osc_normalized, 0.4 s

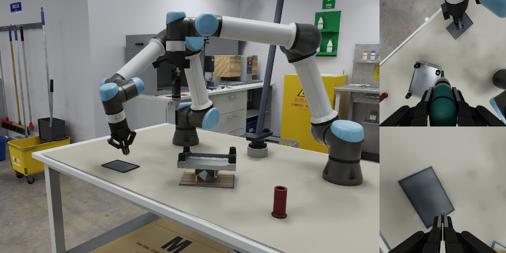R 555 -336 89, -31 -6 -95, -87 42 25, 2. L 436 -145 356, -1 0 -100, -62 -78 1, 35. Camera 1437 778 503, -74 -63 -22, -65 76 0

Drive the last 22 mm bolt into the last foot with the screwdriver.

[-0.087, 0.105, 0.105, -0.109, 0.228, -0.398, 1.00, 0.000, 0.000, 0.000, 0.000, 0.000, 0.000, 0.41]
